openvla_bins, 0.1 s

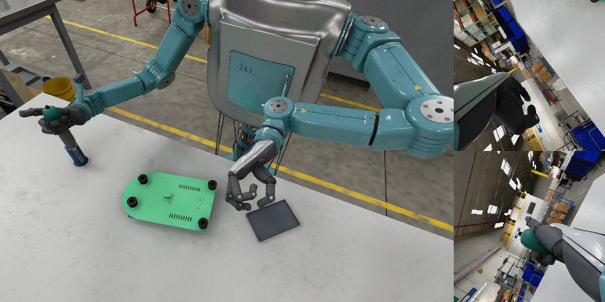R -391 -54 573, 63 30 -72, -75 49 -45, 0, tips 66 96 78, 21 30 75, 5 30 60. L 57 116 470, 21 90 -39, 97 -14 21, 3, tips 18 -34 106, 18 -61 107, 7 -43 74. Base. Camera 1490, 7 -63 -77

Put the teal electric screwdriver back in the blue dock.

115 119 131 127 137 138 0 128 128 128 128 128 128 128 128 128 128 128 128 128 128 128 9 128 128 128 128 128 128 128 128 128 128 128 128
